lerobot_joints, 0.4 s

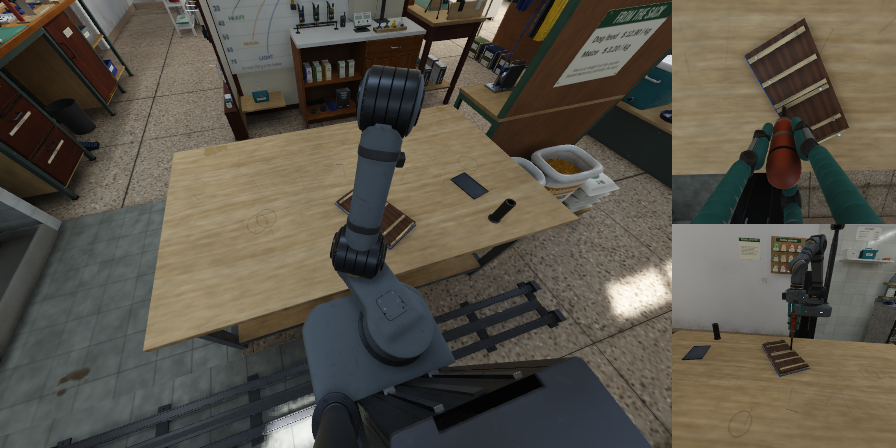R joints -13 45 18 114 -15 56 92, 485 -132 178, 0 0 -100, 65 -76 0, 33. Torso joints 725. Base. Camera 9 148 787, 54 -16 -83, -29 -96 0
{"j1.pos": -13.0, "j2.pos": 44.8, "j3.pos": 17.9, "j4.pos": 114.3, "j5.pos": -14.5, "j6.pos": 55.7, "j7.pos": 92.3, "grip.pos": 26, "t1.pos": 724.6, "forward.pos": 0.0, "left.pos": 0.0, "turn_left.pos": 0.0}

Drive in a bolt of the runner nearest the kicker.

{"j1.pos": -12.5, "j2.pos": 46.2, "j3.pos": 14.0, "j4.pos": 115.4, "j5.pos": -16.1, "j6.pos": 59.0, "j7.pos": 93.2, "grip.pos": 0, "t1.pos": 725.0, "forward.pos": 0.0, "left.pos": -0.2, "turn_left.pos": 0.0}
